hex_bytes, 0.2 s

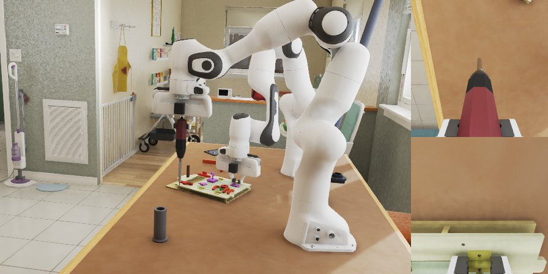R 159 553 1671, 0 100 -1, 84 0 -55, 20. L -70 262 1363, 0 100 0, 99 0 -16, 34. Camera 590, 1 22 98, 100 -4 0

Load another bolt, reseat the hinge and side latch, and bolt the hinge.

8037FD800800800800905800800800800800800FFF
